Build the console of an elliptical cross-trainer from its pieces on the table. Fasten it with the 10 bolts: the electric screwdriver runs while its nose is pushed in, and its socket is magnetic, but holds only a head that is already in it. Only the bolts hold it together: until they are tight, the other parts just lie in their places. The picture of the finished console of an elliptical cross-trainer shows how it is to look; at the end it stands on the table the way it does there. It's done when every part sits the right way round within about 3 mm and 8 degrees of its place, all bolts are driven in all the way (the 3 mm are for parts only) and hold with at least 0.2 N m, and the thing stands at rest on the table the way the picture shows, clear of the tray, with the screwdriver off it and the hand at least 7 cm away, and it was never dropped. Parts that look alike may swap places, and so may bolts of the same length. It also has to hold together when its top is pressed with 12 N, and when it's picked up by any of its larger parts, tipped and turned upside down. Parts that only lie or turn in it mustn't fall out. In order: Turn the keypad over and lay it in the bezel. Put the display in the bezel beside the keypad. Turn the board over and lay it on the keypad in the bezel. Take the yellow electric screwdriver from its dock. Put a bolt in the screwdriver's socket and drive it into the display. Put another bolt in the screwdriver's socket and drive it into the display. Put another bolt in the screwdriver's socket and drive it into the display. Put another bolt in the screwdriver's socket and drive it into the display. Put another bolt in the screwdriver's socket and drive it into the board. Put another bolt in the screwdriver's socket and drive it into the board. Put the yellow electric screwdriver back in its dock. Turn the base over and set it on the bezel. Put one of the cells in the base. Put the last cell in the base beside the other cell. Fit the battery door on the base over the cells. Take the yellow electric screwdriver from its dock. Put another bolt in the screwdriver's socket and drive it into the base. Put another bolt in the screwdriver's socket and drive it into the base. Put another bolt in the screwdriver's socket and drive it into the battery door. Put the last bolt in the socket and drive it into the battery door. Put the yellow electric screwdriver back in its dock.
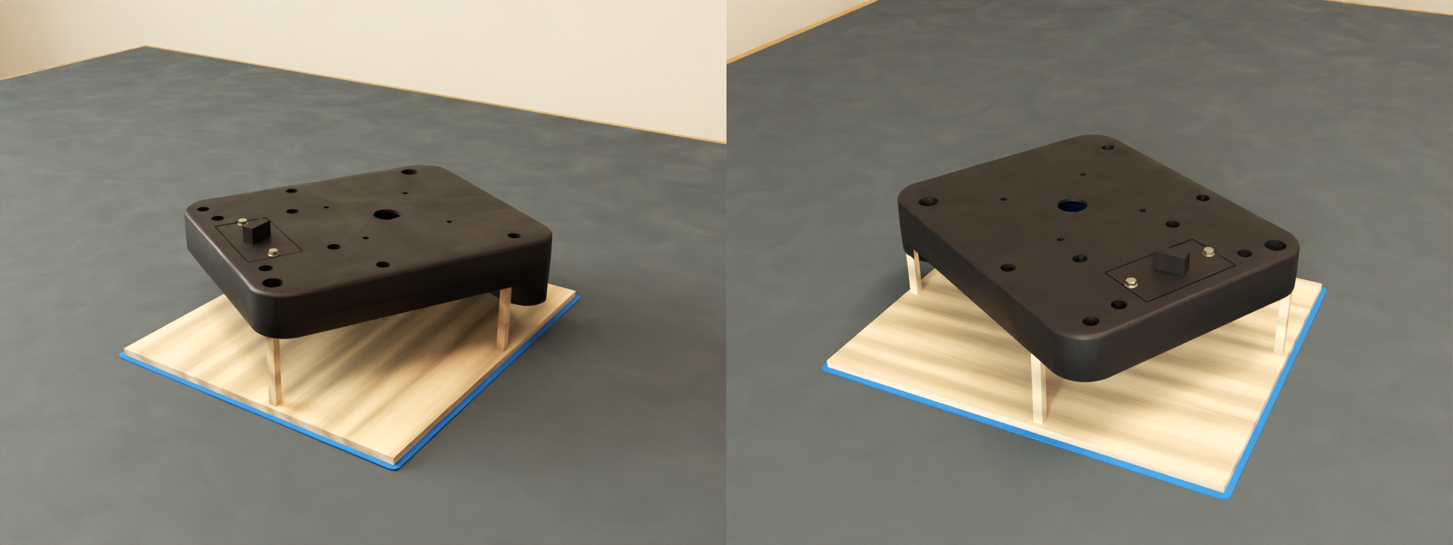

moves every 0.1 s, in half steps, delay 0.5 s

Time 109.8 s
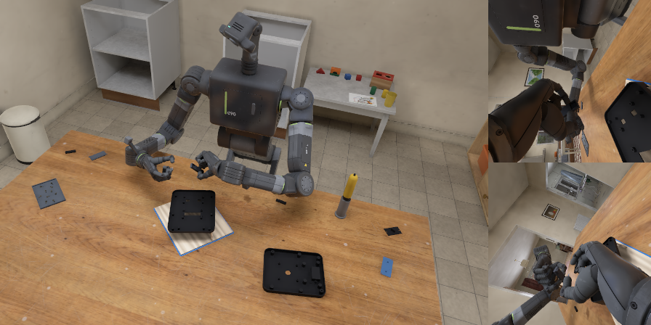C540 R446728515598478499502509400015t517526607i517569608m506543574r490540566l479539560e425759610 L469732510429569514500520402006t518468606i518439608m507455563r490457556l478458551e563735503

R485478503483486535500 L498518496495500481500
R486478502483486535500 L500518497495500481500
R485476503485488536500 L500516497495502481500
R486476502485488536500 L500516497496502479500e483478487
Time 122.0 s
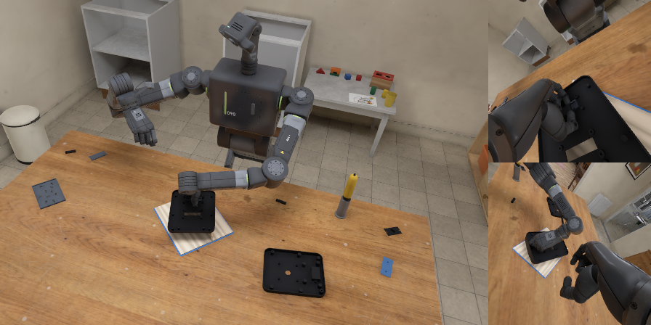C540 R422707519500600500569500428015t517526607i517569608m506543574r490540566l479539560e382711586 L467767506500600498502498400006t518468606i518439608m507455563r490457556l478458551e538717498

Lt500503500i500496500
Lt500502499
Li500496500
hold
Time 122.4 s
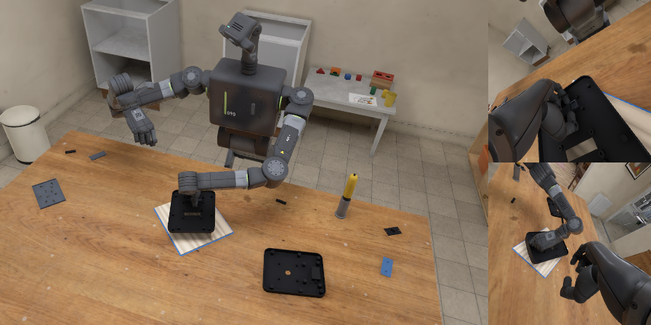C540 R422707519500600500569500428015t517526607i517569608m506543574r490540566l479539560e382711586 L467767506500600498502498400009t518470607i518437608m507455563r490457556l478458551e538717498

hold
hold
L502494501
L502486501
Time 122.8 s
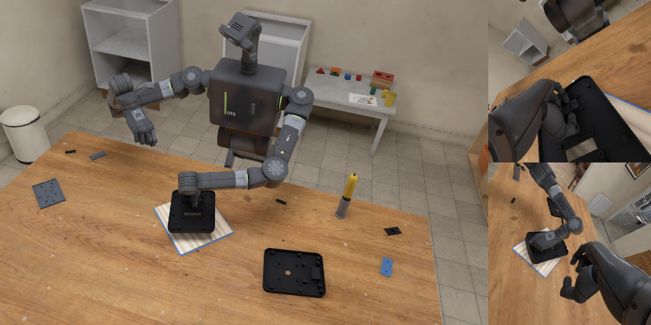C540 R422707519500600500569500428015t517526607i517569608m506543574r490540566l479539560e382711586 L467767506500600498502498400014t518473606i518433608m507455563r490457556l478458551e538717498

L503472500m500501502r500501502l500501501
L506458499500498500500i499501500m500501506r500502504l500502504
L511446499500494500500m500502507r500503505l500501503
L521436496500490500500m500501507r500501506l501501505
L533428490500482500500m500500505
L548428487500472500500r500500504l500500503
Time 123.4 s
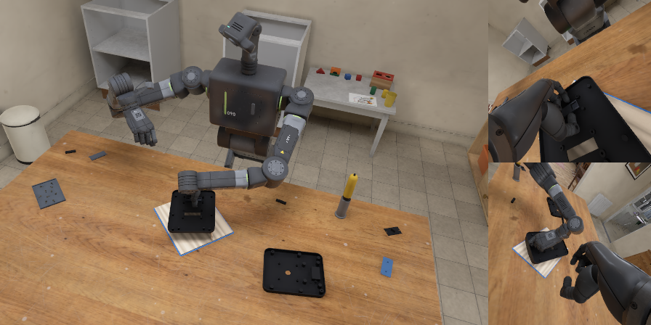C540 R422707519500600500569500428015t517526607i517569608m506543574r490540566l479539560e382711586 L467765506500600498502498400014t518473606i518432608m507455563r490457556l478458551e538716497

L559432482500464500500m500499502l500500502
L567434481500460500500r500500502l500500502
L567436481500460500500r500500501l501501502
L569440483500460500500
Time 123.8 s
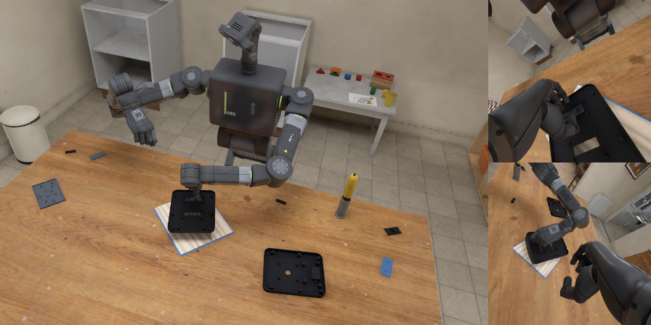C540 R422707519500600500569500428015t517526607i517569608m506543574r490540566l479539560e382711586 L470753505500600498509498400013t518473606i517433608m507457572r490459563l479460556e543712494

L569444483502460501500e592480493
L569448483502460501500
L569452480500460500500
L569452480500460500500
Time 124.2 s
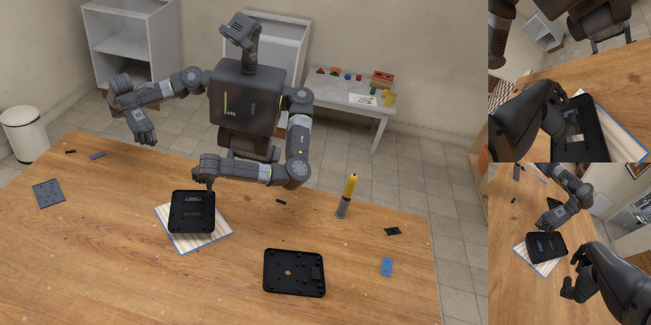C540 R422707519500600500569500428015t517526607i517569608m506543574r490540566l479539560e382711586 L482741502500600497534497406013t518473606i517433608m507456574r490460566l479461559e559710490

L572454479501460498500
L570454481502460501500
L569458483502460501500
L568460484500460500500
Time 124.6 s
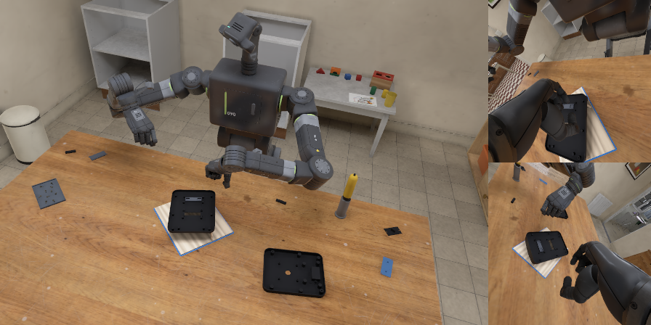C540 R422707519500600500569500428015t517526607i517569608m506543574r490540566l479539560e382711586 L495731498500600498558498418013t518473606i517433608m507456574r490460566l479461560e577706490

L566464483500460500500
L567464481500460500500
L569466480500460500500e573474536
L568468477500460500500
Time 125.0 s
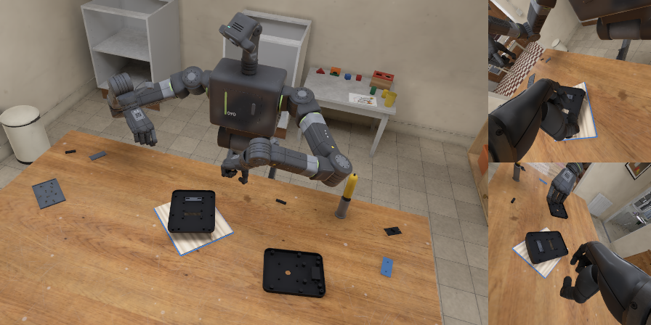C540 R422707519500600500569500428015t517526607i517569608m506543574r490540566l479539560e382711586 L508722494500600498577499437013t518473606i517433608m507456574r490460566l479461560e593703493

L567470479500460500500
L566474480502460501500
L566476480500460500500
L566478480500460500500
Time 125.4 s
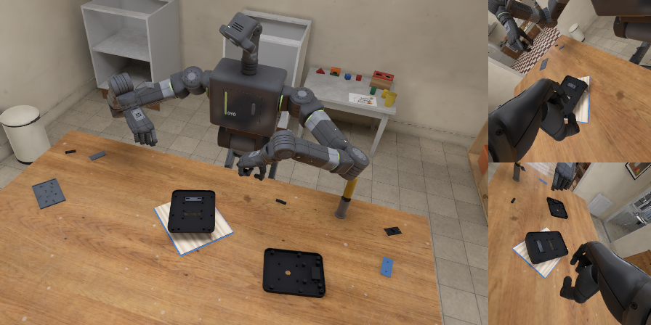C540 R422707519500600500569500428015t517526607i517569608m506543574r490540566l479539560e382711586 L521716491501600499592499460013t518473606i517433608m507456574r490460566l479461560e608699499

L565480482500462500500
L563486483500464500500
L557490486500468500500
L548494487500472500500
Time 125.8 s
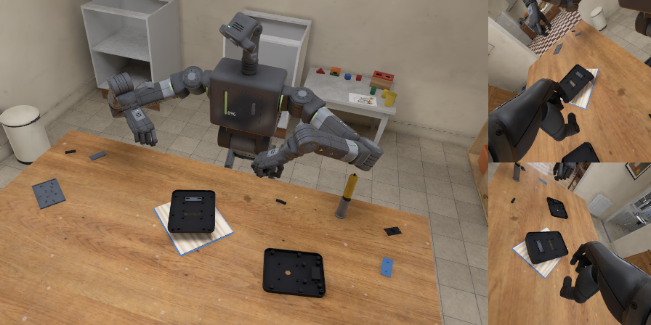C540 R422707519500600500569500428015t517526607i517569608m506543574r490540566l479539560e382711586 L533710486500600499599500486013t518473606i517433608m507456574r490460566l479461560e620695508

L539496489501478498500
L527496491500484500500
L518496493500488500500
hold
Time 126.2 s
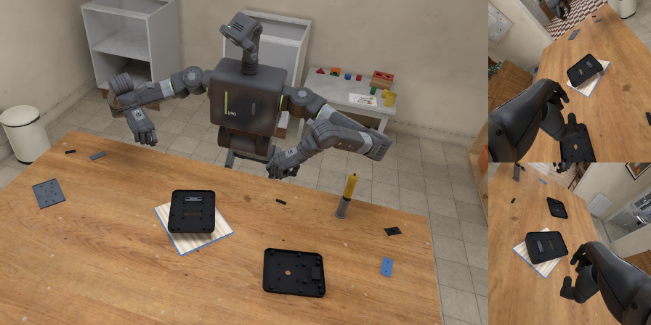C540 R422707519500600500569500428015t517526607i517569608m506543574r490540566l479539560e382711586 L545708483500600499599500511013t518473606i517433608m507456574r490460566l479461560e630691518

hold
hold
hold
hold
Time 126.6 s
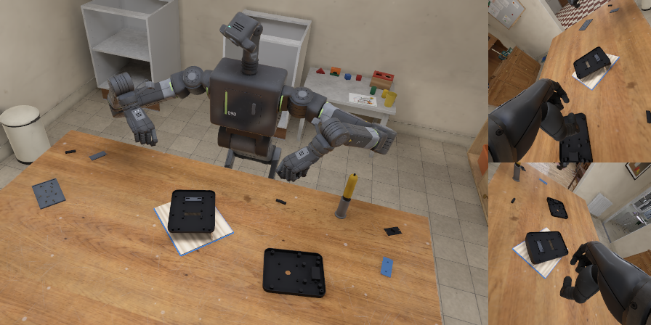C540 R422707519500600500569500428015t517526607i517569608m506543574r490540566l479539560e382711586 L551707481500600500597500523013t518473606i517433608m507456574r490460566l479461560e634690523

L502498501
hold
hold
hold
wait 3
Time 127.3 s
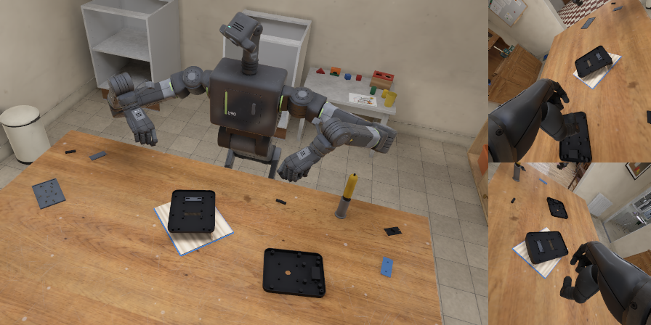C540 R422707519500600500569500428015t517526607i517569608m506543574r490540566l479539560e382711586 L552707481500600500597500524013t518473606i517433608m507456574r490460566l479461560e634689523

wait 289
Rt500499500
R491506505t499493500i499506500
R476518512501498496500i499507500
R454534523499496492500 L499498502
R439548533499496489500t500498500i500502499
R427558542499496489500e506524590
R422562546499496489500
R419566549497496490500
R422568551498498493500
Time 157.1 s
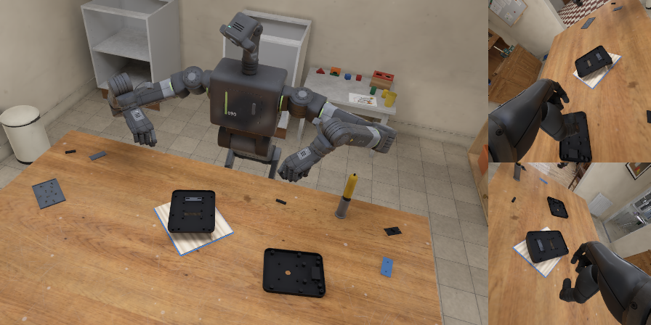C540 R420709520502600500570499428024t516520607i516574608m506543574r490540566l479539560e381712592 L552707481500600500597500524013t518473606i517433608m507456574r490460566l479461560e634689523

R424568552498500496500
R424566555500500497500
R423562557498502499500e524518551
R425558558497502500500
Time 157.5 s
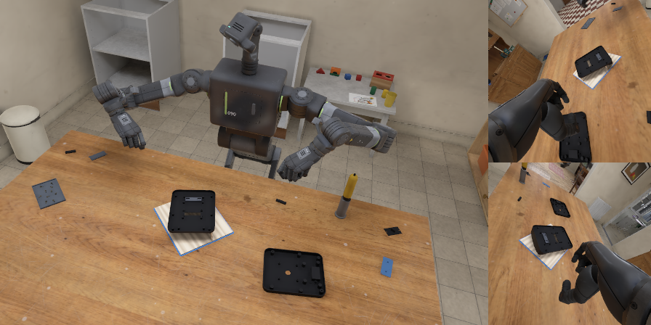C540 R406720528509600498571492430026t516519607i516575607m506543574r490540566l479539560e384718608 L551707481500600500597500524013t518473606i517433608m507456574r490460566l479461560e634690523

R426558559498504503500e517504546
R429558559e514498544
R429558562498504506500
R431556563499504507500
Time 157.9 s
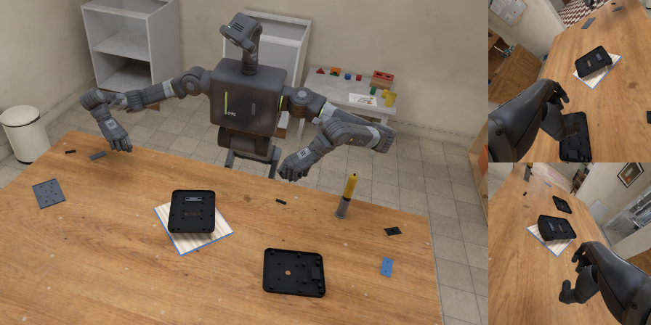C540 R391733538513599496571488430026t516519607i516575607m506543574r490540566l479539560e390726618 L551707481500600500597500524013t518473606i517433608m507456574r490460566l479461560e634690523

R432556569500504510500
R433550570500502510500e512500524
R434548573500502513500
R431546573502502514500
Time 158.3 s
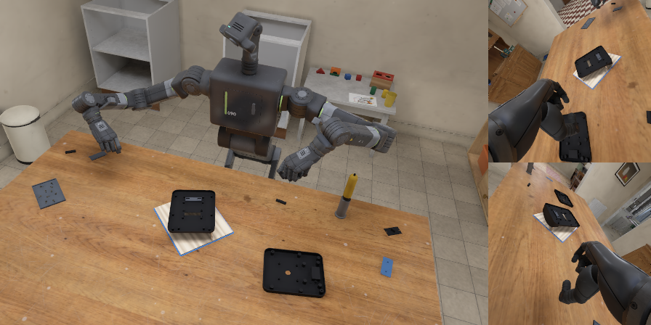C540 R377745550512599494569487429026t516519607i516575607m506543574r490540566l479539560e393726626 L551707481500600500597500524013t518473606i517433608m507456574r490460566l479461560e634690523

R435544574503502515500
R443540570503502515500
R455540559503502512500
R465542539503502510500
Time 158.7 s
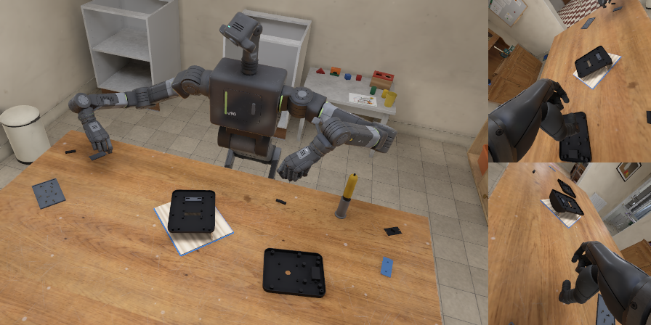C540 R363755563506599492568490428026t516519607i516575607m506543574r490540566l479539560e396727631 L551707481500600500597500524013t518473606i517433608m507456574r490460566l479461560e634690523

R478542521502500507500
R489536507
R498522499
R500508497
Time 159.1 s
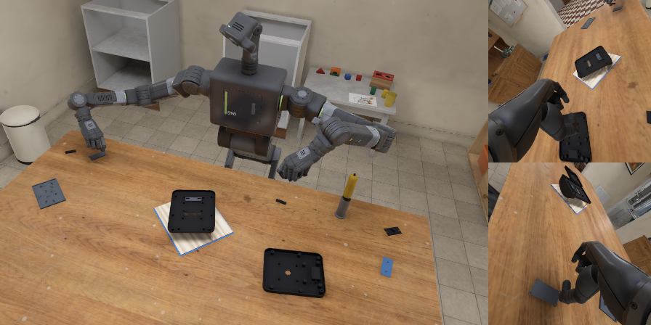C540 R350764578497600493568497427026t516519607i516575607m506543574r490540566l479539560e397726634 L551707481500600500597500524013t518473606i517433608m507456574r490460566l479461560e634690523

hold
hold
hold
hold
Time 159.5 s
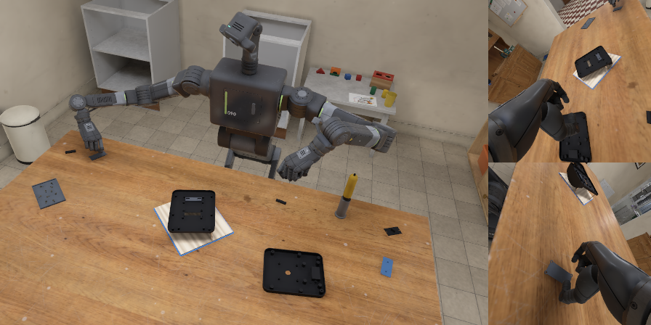C540 R346772582493600494568500426026t516519607i516575607m506543574r490540566l479539560e397727634 L551707481500600500597500524013t518473606i517433608m507456574r490460566l479461560e634690523

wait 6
R502502497
R502506497
R502510497
R501510498
R500510497
R500512497
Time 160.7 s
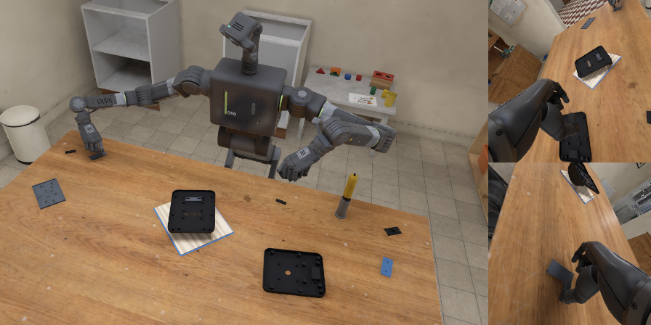C540 R346772582493600494568500426026t516519607i516575607m506543574r490540566l479539560e397727634 L551707481500600500597500524013t518473606i517433608m507456574r490460566l479461560e634690523

R500512497
R500512497
R500510497
R501510498
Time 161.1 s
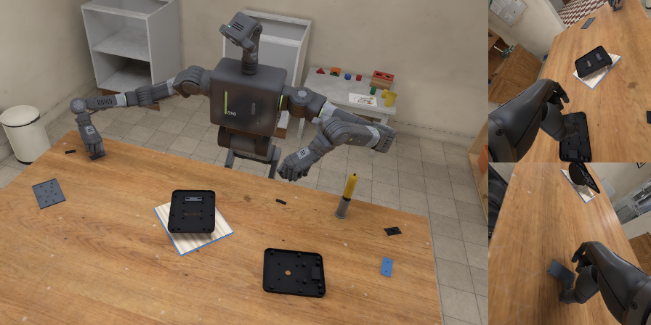C540 R347774582493600494568500426026t516519607i516575607m506543574r490540566l479539560e398728633 L551707481500600500597500524013t518473606i517433608m507456574r490460566l479461560e634690523

R501510498
R501510498
R500512500
R500512500
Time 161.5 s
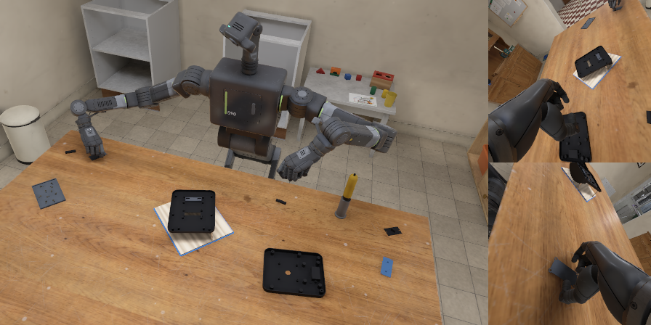C540 R346777581493600494568500426026t516519607i516575607m506543574r490540566l479539560e398729633 L551707481500600500597500524013t518473606i517433608m507456574r490460566l479461560e634690523

R501512498
R500510497
R501506498
R500498500
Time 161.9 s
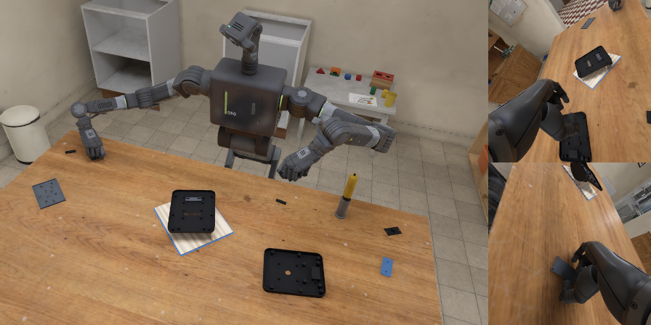C540 R346779581493600494568500426026t516519607i516575607m506543574r490540566l479539560e398729632 L551707481500600500597500524013t518473606i517433608m507456574r490460566l479461560e634690523

Ri500501501
hold
R501498498i500500501
hold
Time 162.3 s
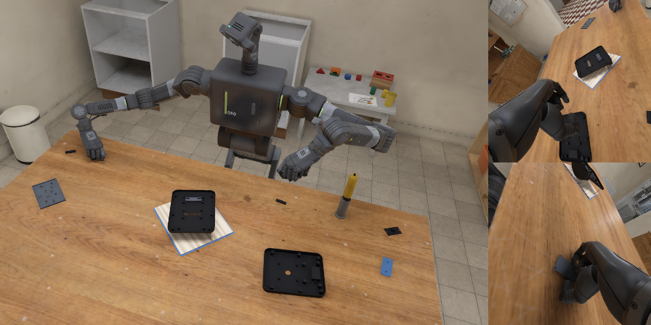C540 R346781581493600494568500426026t516519606i517575607m506543574r490540566l479539560e398730632 L551707481500600500597500524013t518473606i517433608m507456574r490460566l479461560e634690523

Ri499500501
hold
hold
hold
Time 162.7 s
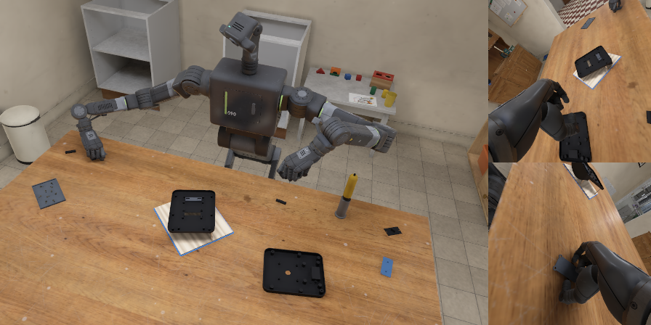C540 R346781581493600494568500426026t516519607i517575607m506543574r490540566l479539560e398730632 L551707481500600500597500524013t518473606i517433608m507456574r490460566l479461560e634690523

R500498497i500501501
R500494497t500502500i500499501
Rt501505500i501495500
hold
Ri501494499
Ri500495500
Ri500495500
Rt500499500i500499500
Rt500501499i501498499m500500499r500500499l500500499
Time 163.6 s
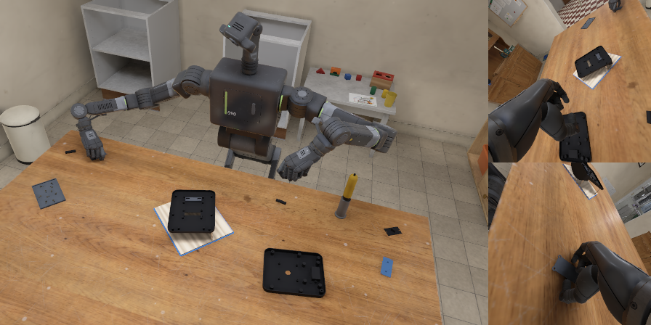C540 R346780581493600494568500426021t517522607i517572608m506543574r490540566l479539560e398730632 L551707481500600500597500524013t518473606i517433608m507456574r490460566l479461560e634690523

R500498500t500503499m500500497r500500497l500500497
R500492500t500504499i501496499
R501484498i500496499m500500497r500500497l501500497
R501474498i500496499m500500497r500500497
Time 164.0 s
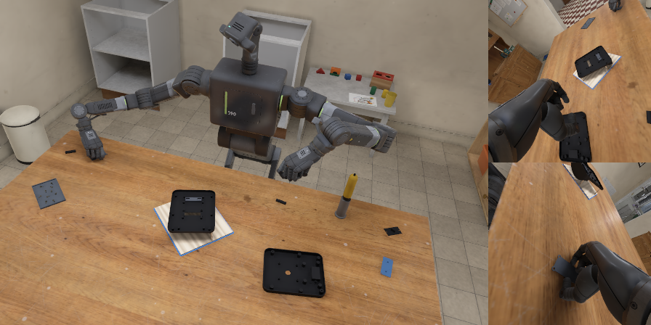C540 R346780581493600494568500426018t517523607i517567608m506543574r490540566l479539560e398730632 L551707481500600500597500524013t518473606i517433608m507456574r490460566l479461560e634690523

R502462497t500503499m500500497r500500497l500500498
R502450497i501496499m500500497r500500497l500501498
R502440497i501495498m500500497r500501498
R500436497m500501498l500501499
R500436497r500501499l500501499e489474511
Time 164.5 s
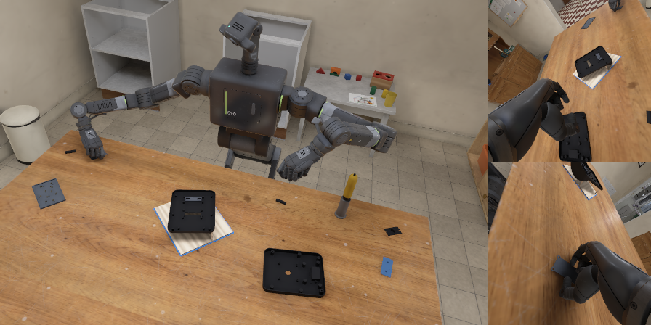C540 R346779581493600494568500426015t517525606i518566608m506543570r490540563l479539556e398729632 L551707481500600500597500524013t518473606i517433608m507456574r490460566l479461560e634690523

R500446500e489470514
R500456500r499501499
R501474498e494482508
hold
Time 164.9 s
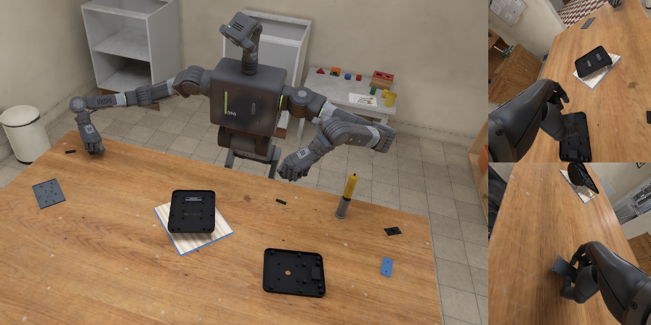C540 R346769581493600494568500426015t517525607i518567608m506543566r490541559l479540554e397726634 L551707481500600500597500524013t518473606i517433608m507456574r490460566l479461560e634690523

hold
hold
hold
hold
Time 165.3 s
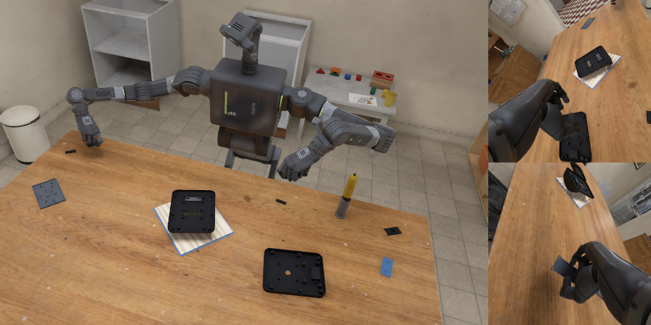C540 R346760581493600494568500426015t517525607i517566608m506544566r490542559l479541553e395722636 L551707481500600500597500524013t518473606i517433608m507456574r490460566l479461560e634690523

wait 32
R508496493500502500500
R521490483500504500500
R542482469500508500500
R561474451500510500500
R575470439500512500500
